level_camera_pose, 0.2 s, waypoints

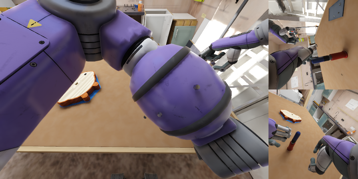R 294 222 298, 0 100 -1, -65 1 76, 9, tips 17 29 106, 18 65 108, 6 43 74, -10 41 66. L 114 268 219, -55 51 66, -75 4 -66, 0, tips 64 -96 80, 23 -80 105, 5 -84 111, -13 -78 105. Base. Head 0 50. Camera 1250, 0 76 64, 100 0 0
R573555325500600499435501576009t500500500i500500500m500500500r500500500 L528567305445551566425504434000t500500500i500500500m500500500r500500500 B500500500 E500500

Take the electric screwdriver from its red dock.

R573555325500600500436500576010i500499500 L538575315448544573419500442000t500500501m500501500
